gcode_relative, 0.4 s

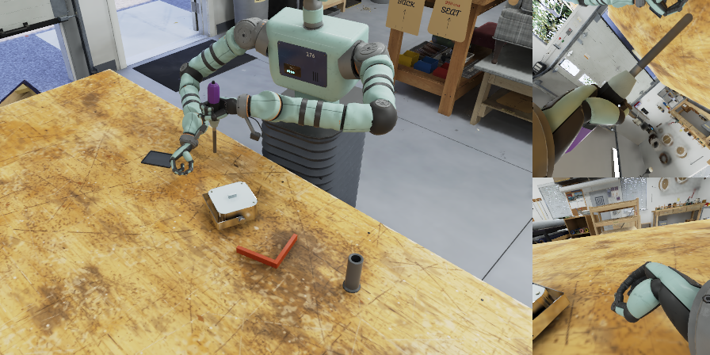R 517 -194 47, 39 70 -60, 87 -48 1, 0, tips 15 33 90, 16 43 91, 6 36 59. L 590 -45 366, 89 -45 -6, 45 89 -1, 0, tips 30 -55 85, 17 -30 60, 4 -29 59. Base. Camera 1424 748 1026, -65 -45 -61, -56 83 0

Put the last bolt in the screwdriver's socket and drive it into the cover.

T1 G91 G1 X-5.5 Y-9.4 Z-23.4 A-9.9 B4.4 C-1.6 S0.0
T2 M100 (middle) 0.3 -0.9 0.9
